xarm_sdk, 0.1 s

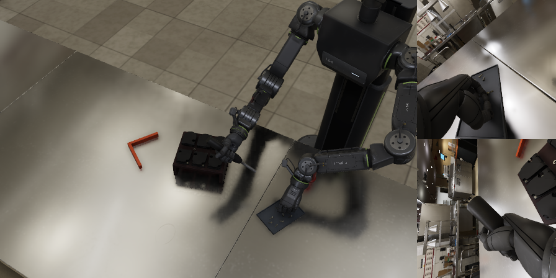R 733 -48 225, 72 65 24, 62 -44 -65, 0, tips 29 54 86, 17 30 59, 5 28 59, -7 25 56, -18 24 54. L 614 142 -1, 3 -9 -100, -97 -25 0, 0, tips 15 -33 89, 16 -44 91, 5 -37 57, -9 -34 51, -18 -34 46. Base. Camera 1361 515 1326, -45 -46 -76, -71 71 0
right.set_servo_cartesian([733.1, -47.7, 225.0, -69.6, -46.1, -63.1])
right.set_gripper_position(0)
right.move_thumb(29.3, 54.1, 85.5)
right.move_index(16.7, 29.8, 59.4)
right.move_middle(5.3, 28.5, 59.3)
right.move_ring(-7.4, 24.9, 56.2)
right.move_little(-17.9, 24.2, 54.0)
left.set_servo_cartesian([614.3, 141.8, -0.8, -179.9, -5.3, -75.6])
left.set_gripper_position(0)
left.move_thumb(14.6, -33.5, 89.5)
left.move_index(16.4, -44.3, 90.6)
left.move_middle(5.5, -36.6, 57.2)
left.move_ring(-8.5, -33.8, 51.1)
left.move_little(-18.3, -33.6, 46.1)
base.move(0.0, 0.0, 0.0)

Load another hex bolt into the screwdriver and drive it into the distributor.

right.set_servo_cartesian([733.2, -47.5, 225.3, -70.0, -46.1, -62.9])
right.move_thumb(29.2, 55.2, 85.5)
right.move_index(18.2, 37.9, 46.5)
right.move_middle(5.5, 37.5, 48.3)
right.move_ring(-9.1, 37.0, 42.9)
right.move_little(-18.4, 35.0, 38.2)
left.set_servo_cartesian([613.9, 142.2, 0.2, -179.9, -5.2, -75.5])
left.move_thumb(15.3, -36.1, 88.4)
left.move_index(16.7, -41.7, 89.7)
left.move_middle(5.5, -36.6, 55.6)
left.move_ring(-8.5, -34.8, 49.1)
left.move_little(-18.2, -34.3, 45.2)
base.move(0.1, 0.0, 0.0)
